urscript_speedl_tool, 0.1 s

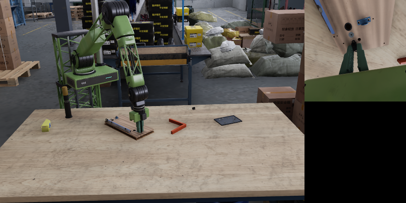R -96 818 1602, 1 100 0, 72 -1 69, 11. Base. Camera 845, -1 37 93, 100 3 0

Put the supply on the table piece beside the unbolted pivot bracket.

speedl(in_tool([-0.001, 0.001, 0.011, 0.07, 0.10, 0.00]), a=5)
rq_move(234)
set_base([0.000, 0.000, 0.00])
